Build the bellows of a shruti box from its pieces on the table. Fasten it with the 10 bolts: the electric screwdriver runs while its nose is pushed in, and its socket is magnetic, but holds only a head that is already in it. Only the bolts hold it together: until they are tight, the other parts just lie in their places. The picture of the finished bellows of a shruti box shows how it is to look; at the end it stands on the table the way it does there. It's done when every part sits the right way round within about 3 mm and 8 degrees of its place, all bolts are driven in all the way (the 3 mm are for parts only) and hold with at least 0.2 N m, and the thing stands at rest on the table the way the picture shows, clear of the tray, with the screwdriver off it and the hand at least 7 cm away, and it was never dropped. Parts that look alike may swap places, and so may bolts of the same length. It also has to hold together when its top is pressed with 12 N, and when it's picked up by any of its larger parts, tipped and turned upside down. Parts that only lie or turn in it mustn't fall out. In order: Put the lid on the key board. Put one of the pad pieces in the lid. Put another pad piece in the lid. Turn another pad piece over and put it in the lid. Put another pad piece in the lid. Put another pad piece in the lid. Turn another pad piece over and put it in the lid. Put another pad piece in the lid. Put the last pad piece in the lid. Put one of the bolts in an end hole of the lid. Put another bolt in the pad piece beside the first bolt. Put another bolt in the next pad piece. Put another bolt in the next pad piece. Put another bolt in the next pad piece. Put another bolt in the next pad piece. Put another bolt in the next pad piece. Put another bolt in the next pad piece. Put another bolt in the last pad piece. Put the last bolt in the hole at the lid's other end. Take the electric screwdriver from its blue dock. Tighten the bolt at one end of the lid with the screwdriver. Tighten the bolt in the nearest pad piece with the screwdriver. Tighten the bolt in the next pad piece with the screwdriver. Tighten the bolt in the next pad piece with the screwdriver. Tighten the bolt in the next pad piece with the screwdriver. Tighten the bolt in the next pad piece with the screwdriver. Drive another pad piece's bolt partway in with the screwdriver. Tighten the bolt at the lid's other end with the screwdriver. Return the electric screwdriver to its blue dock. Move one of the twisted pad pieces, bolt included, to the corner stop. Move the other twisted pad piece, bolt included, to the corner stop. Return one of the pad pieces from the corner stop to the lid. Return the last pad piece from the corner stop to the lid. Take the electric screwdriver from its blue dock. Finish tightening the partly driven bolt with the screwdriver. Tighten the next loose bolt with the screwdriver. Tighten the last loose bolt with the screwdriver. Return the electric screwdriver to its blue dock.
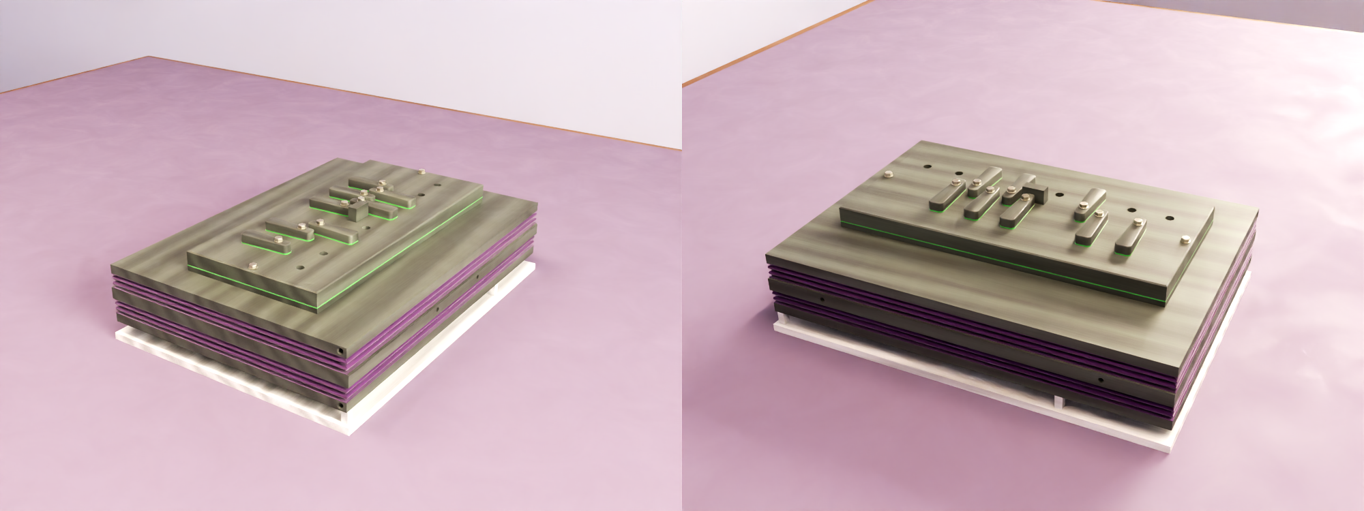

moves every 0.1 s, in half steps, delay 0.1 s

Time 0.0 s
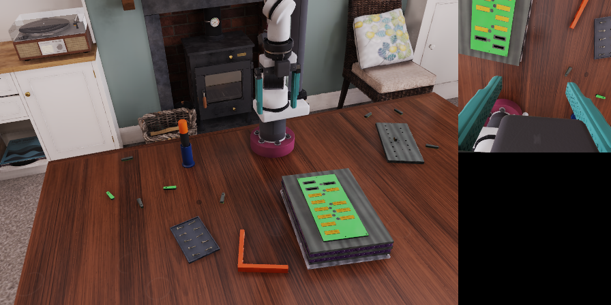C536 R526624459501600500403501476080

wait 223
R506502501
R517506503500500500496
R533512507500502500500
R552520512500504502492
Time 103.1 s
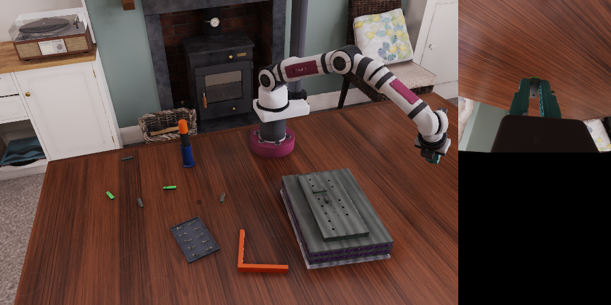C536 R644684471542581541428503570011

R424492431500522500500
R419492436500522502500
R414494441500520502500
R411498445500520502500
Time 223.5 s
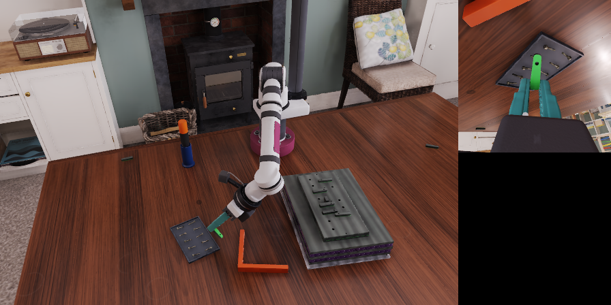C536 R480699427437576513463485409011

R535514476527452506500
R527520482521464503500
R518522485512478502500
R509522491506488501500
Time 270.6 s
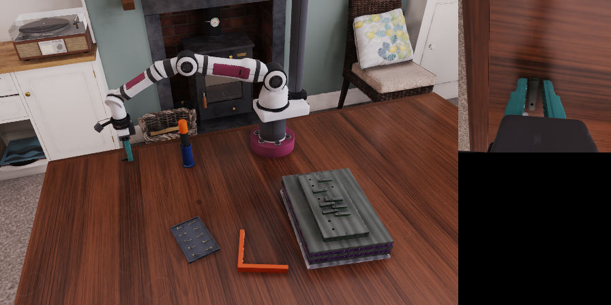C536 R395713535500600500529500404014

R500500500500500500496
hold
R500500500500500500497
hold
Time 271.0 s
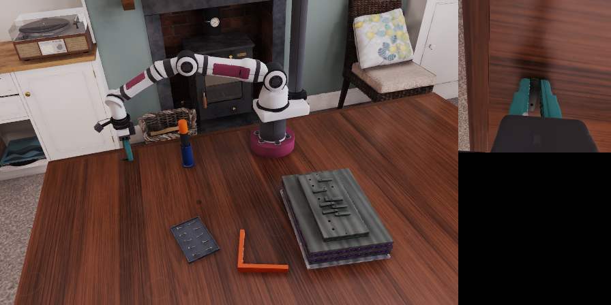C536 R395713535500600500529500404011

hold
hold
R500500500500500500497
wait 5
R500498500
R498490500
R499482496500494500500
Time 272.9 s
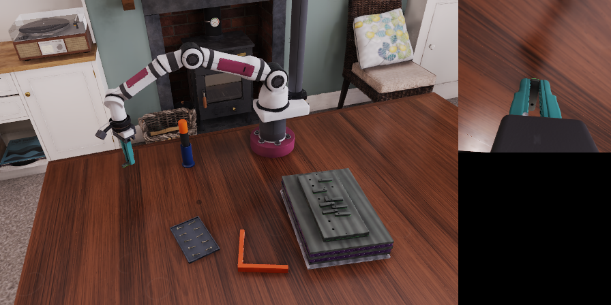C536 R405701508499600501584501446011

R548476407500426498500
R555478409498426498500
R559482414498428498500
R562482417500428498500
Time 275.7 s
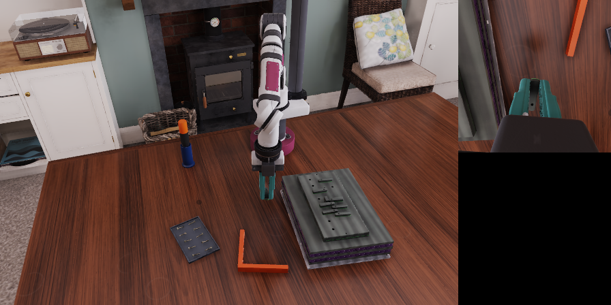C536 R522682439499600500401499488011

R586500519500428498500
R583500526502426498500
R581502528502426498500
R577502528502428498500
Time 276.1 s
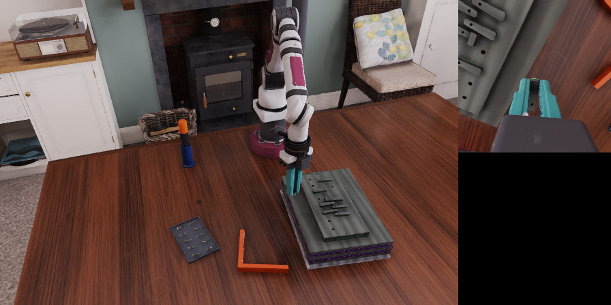C536 R541682444499600500422499437011

R575502529502428498500
R576502531502426498500
R577500537500426498500
R569504538500432498500
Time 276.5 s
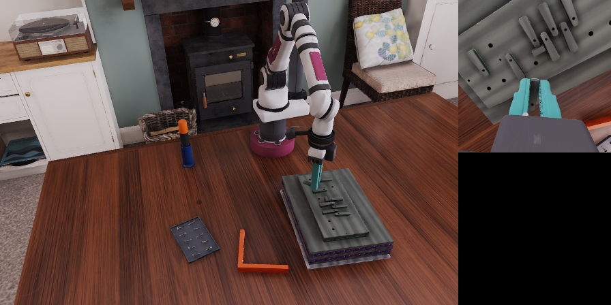C536 R557682451499600500467500406011

R554510536502440498500
R541518530502452498500
R527522520502468500500
R516522512502482500500
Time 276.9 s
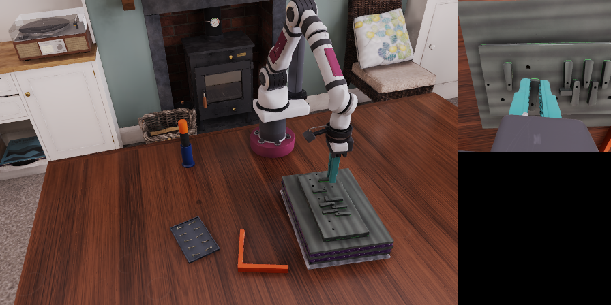C536 R569685459499600500510500400011

R507516505
R502512502
R500506502500500498500
hold
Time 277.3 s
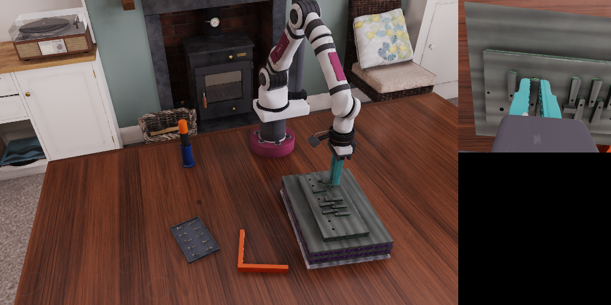C536 R570688460500600500513500401011

hold
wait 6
R500502500
R500506500
R500510502500498500500
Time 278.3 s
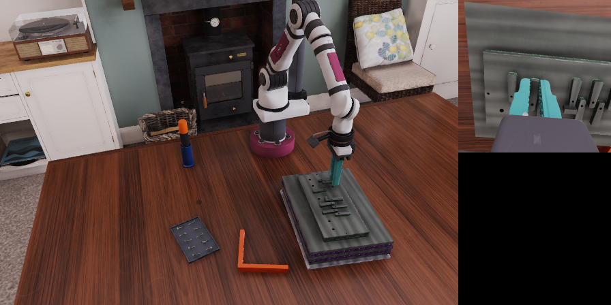C536 R570688460500600500513500401011

R500512502500496500500
R500512500
R500510498500498500500
R498508500
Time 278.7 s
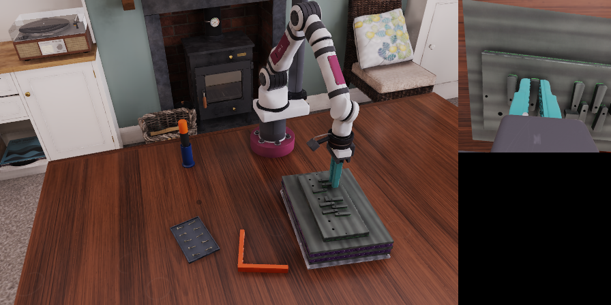C536 R570691460500600500515500401011

R500506500
R500504500
R500502498
R500502498
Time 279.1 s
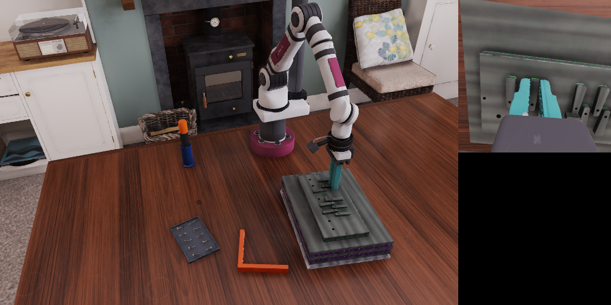C536 R569692460500600500515500401011

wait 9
R500500502
hold
hold
hold
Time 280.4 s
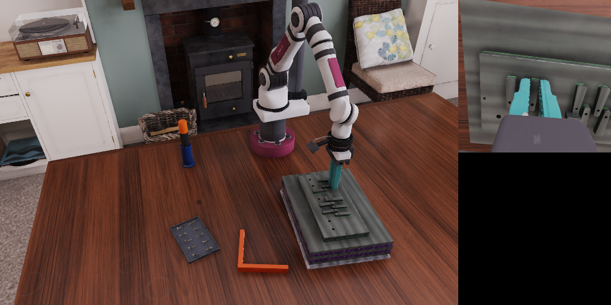C536 R569692460500600500515500401011

R500500502
hold
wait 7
R500500500500500500506
hold
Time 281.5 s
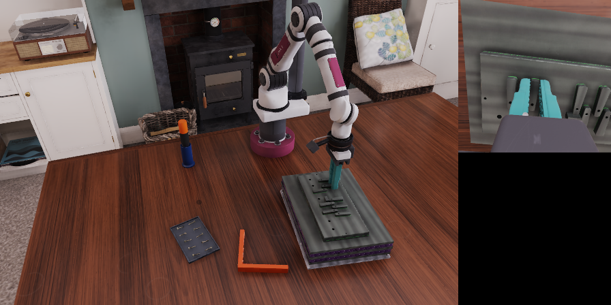C536 R569692460500600500515500401011

R498500500
hold
hold
hold
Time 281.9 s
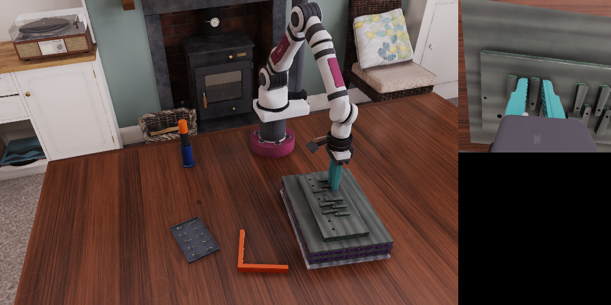C536 R569692460500600500515500401017

R500498500
R500492500
R500484500
R502476500
R502470500
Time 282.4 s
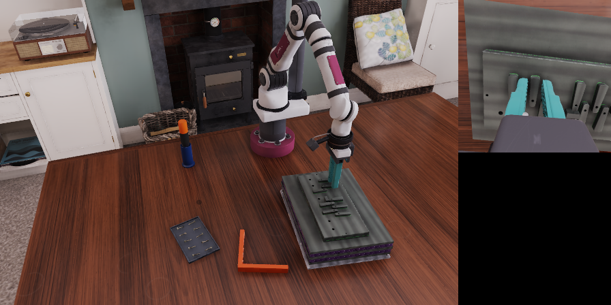C536 R569689460500600500515500401017

R502474500
R502484500
R500492500
hold
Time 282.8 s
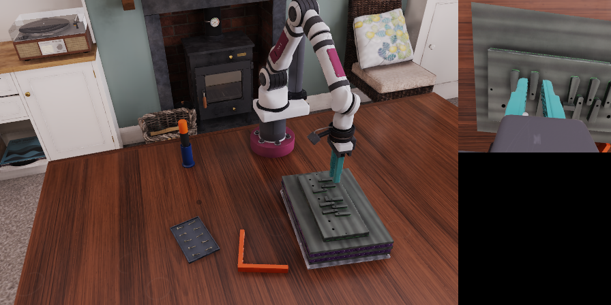C536 R570685460500600500515500401017

hold
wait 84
R496498499500500502500
R489496496499500506500
R474492488500500512500
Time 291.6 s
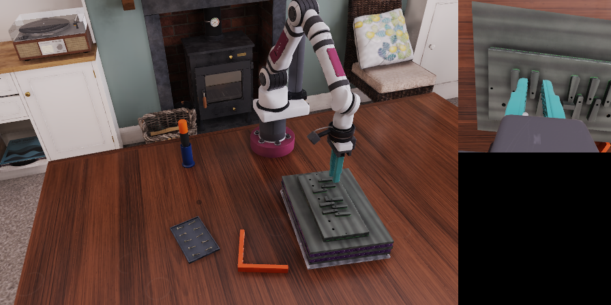C536 R568685460498600500515500401017

R453484481499502522500
R429480473499504535500
R408478466499502543500
R395480462497500549503
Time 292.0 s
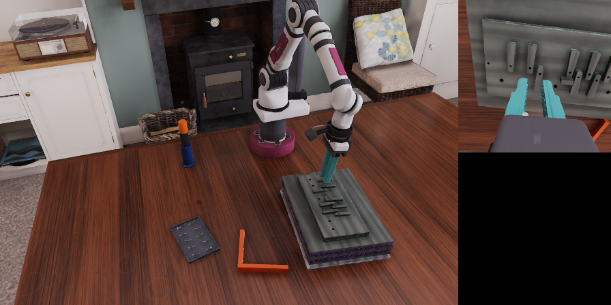C536 R557681455480598500514503401017

R391484462497500549500
R391492464496498549500
R390502467493494546495
R388510467492490542500
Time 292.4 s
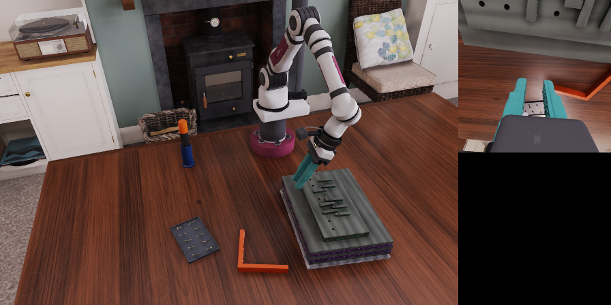C536 R533679447448586498513505401020

R388518471492488540500
R391524474491486536500
R395526478491484532500
R398530479492482528500
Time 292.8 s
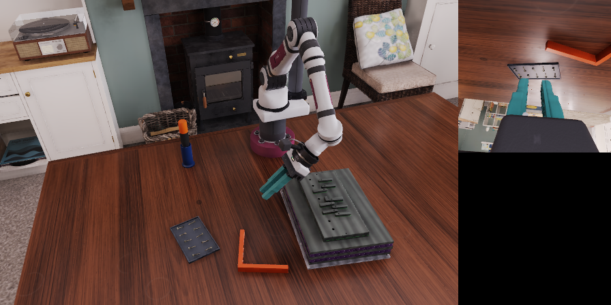C536 R506684440427567487522504402015

R400534479492482524503
R402538481491480520500
R405542486492478515500
R410548494492478511500
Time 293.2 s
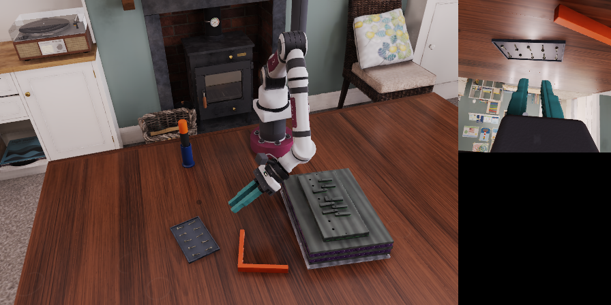C536 R487691437421556475533503406018

R419548498493478507495
R433546498495482505500
R453542499496486503500
R472534500
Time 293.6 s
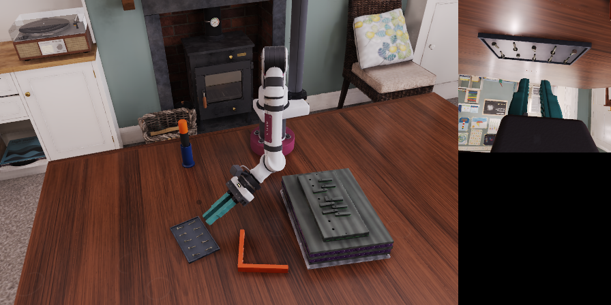C536 R470702436423550461546501411013

R488524500498496500500
R496514499
hold
hold
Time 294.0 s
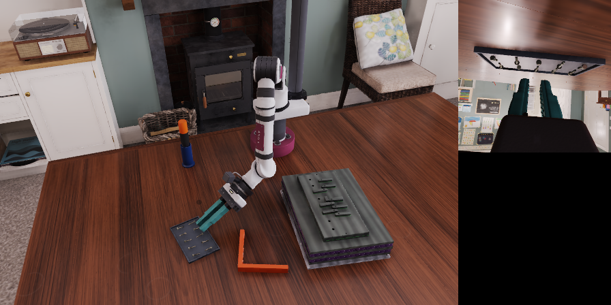C536 R468706435424550459548501412013

hold
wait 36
R502504500500498500500
R502508500500496500500
R502514500500494500500
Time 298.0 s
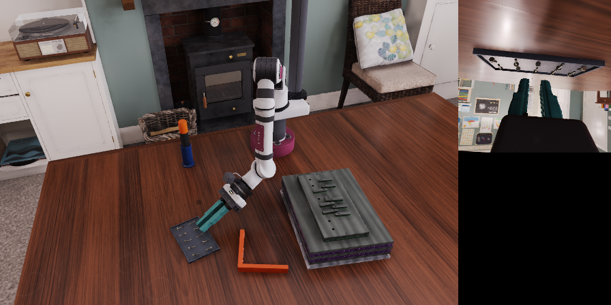C536 R468707435424550457549501413013

R502518498500492500500
R500518498500494500500
R500516498500496500500
R500510498500496500500
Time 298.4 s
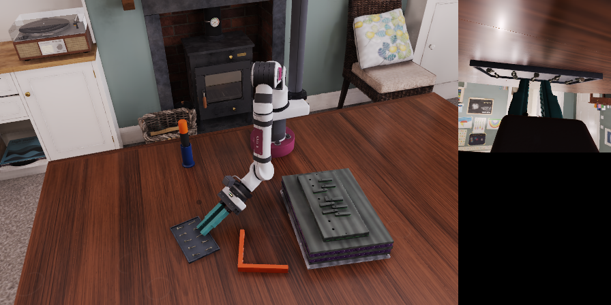C536 R468710435426550455552501415013

R500506498
R500506500
R500504498
hold
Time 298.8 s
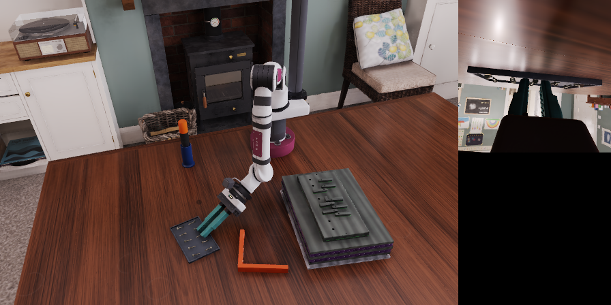C536 R468711435426550454553501416013

hold
R500500502500500500487
hold
hold
hold
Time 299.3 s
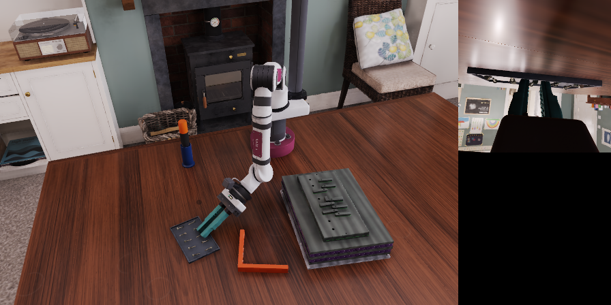C536 R468711435426550454553501416007

hold
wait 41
R500498500
R500492500
R504484499502502500500
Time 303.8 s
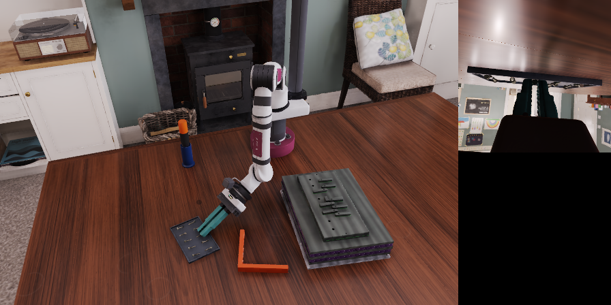C536 R469710435426550454553501415006

R512472502504506501500
R523460507507508505500
R534452513511514508500
R547448519517520507500
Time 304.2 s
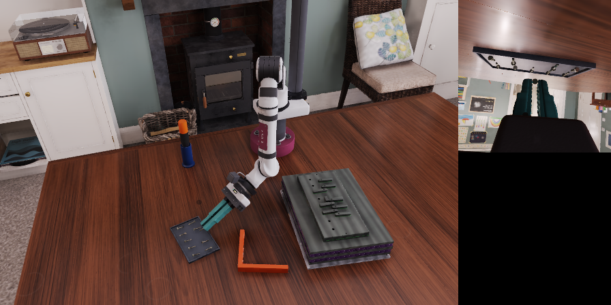C536 R473703436422549461548507413006

R561446525523524505500
R569446528527526502500
R573444527528528498500
R575446529531528493500
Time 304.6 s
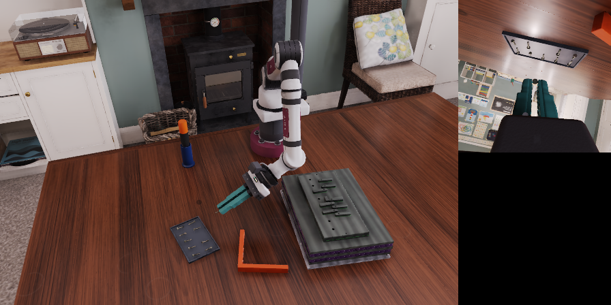C536 R490689443417554488530526408006

R582450536532526485500
R589454539533526477500
R591458540534524468500
R594466542532520461500
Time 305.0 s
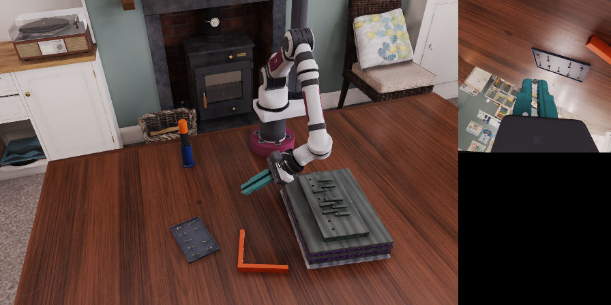C536 R509679451429568516521543412006

R598472547529516451500
R605480550526514443500
R604492547520510436500
R604504543514504431500
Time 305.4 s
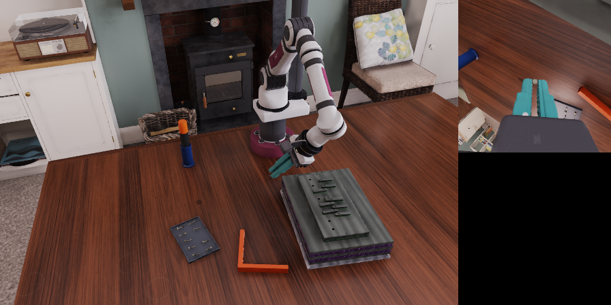C536 R531676461464587533535545418006

R602512543507500428500
R596518544501496427500
R592520542493494430500
R580522536488494437500
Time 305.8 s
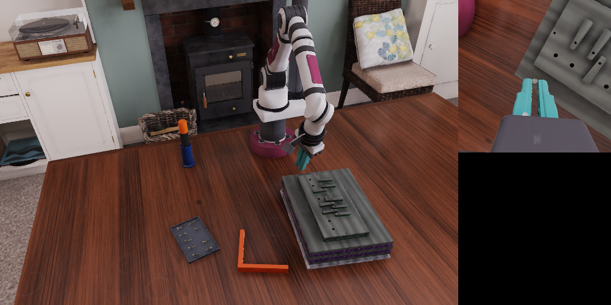C536 R550679470504595532554525420006

R559526529488494449500
R538526520491496465500
R520526511493498481500
R507524505496500490500
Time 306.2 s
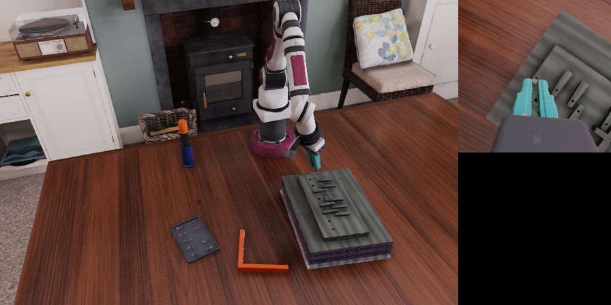C536 R559685474528592526561504421006

R502518502
R500510500
hold
hold
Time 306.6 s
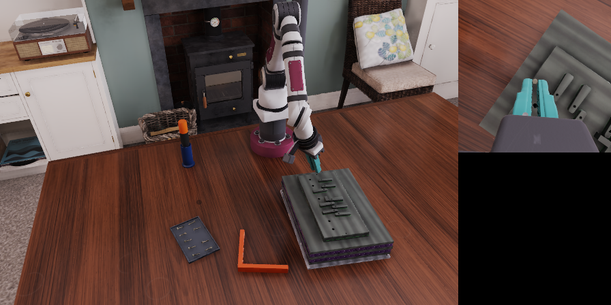C536 R559687475530592526561503420006

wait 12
R500502500
R502504500
R502506500
R502506500
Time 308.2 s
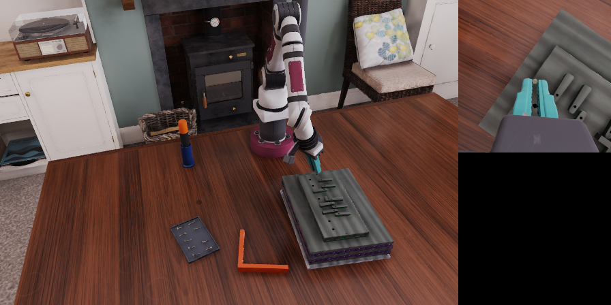C536 R559688475530592526561503421006

R500506500
R498506500
R498506500
R500504500
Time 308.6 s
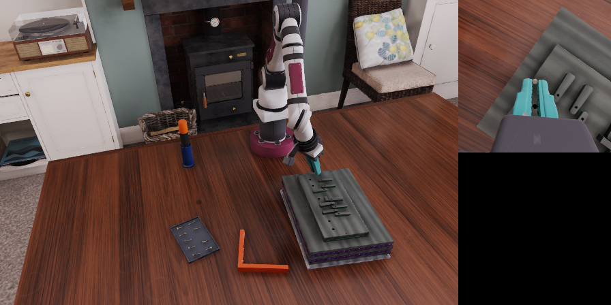C536 R559690475530592526561502420006

hold
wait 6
R500502500
R502504500
R500506500
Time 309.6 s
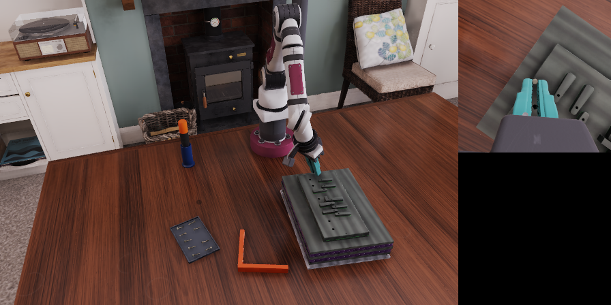C536 R559690475530592526561503420006

R500506502
R500504502
R500504500
hold
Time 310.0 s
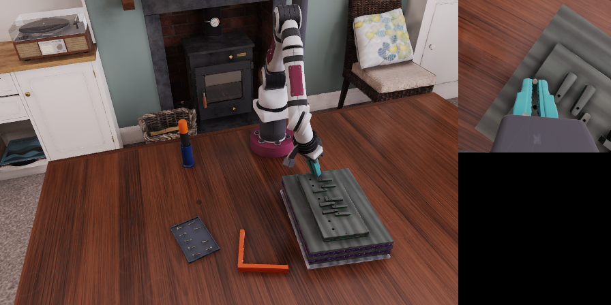C536 R559691475530592526561502420006

R500502500500500500514
R500500500500500500506
hold
hold
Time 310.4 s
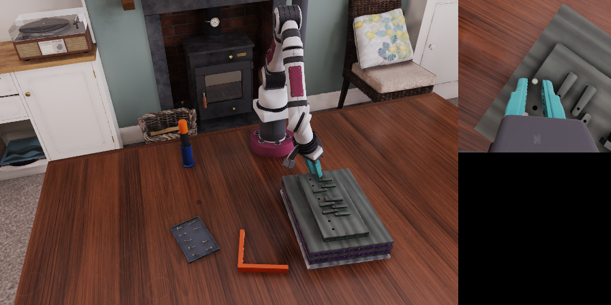C536 R559691475530592526561503420012

hold
R500498500
R500492498
R497482496
R495474497
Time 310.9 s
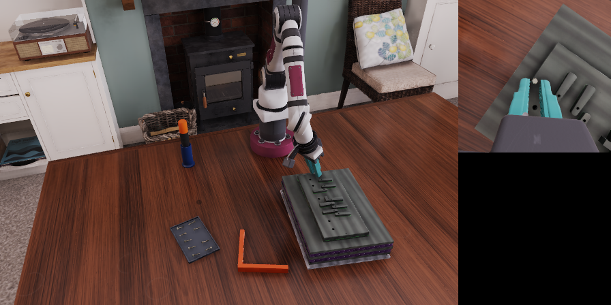C536 R559689474530592526561503420012

R495474497
R495480497
R498488498
hold
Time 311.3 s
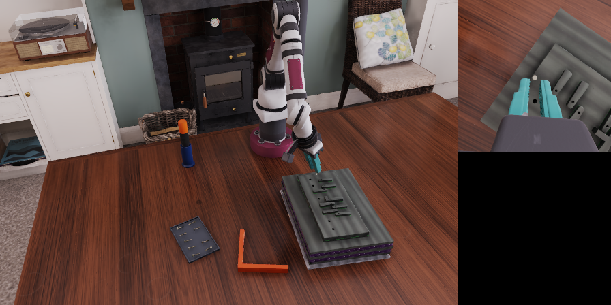C536 R558685474530592526560502420012

hold
hold
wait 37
R496496499500500502500
R491492495501500506500
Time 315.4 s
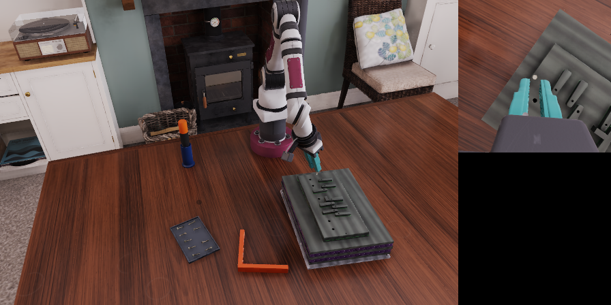C536 R558684473529592526561503421012

R480488489504502516500
R464486479508506527500
R442486468508510541500
R423484459509510555500
